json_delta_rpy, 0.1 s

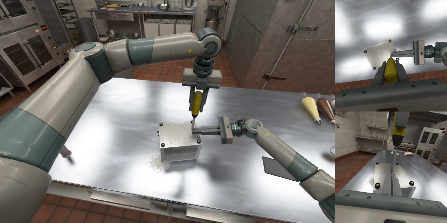R 598 -50 181, 0 97 -25, 100 0 0, 2. L 599 -37 333, 0 0 -100, 0 -100 0, 32. Camera 139 11 740, 71 11 -69, 15 -99 0

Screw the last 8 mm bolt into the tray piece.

{"right": {"grip": 0.12}, "left": {"grip": 0.18}}
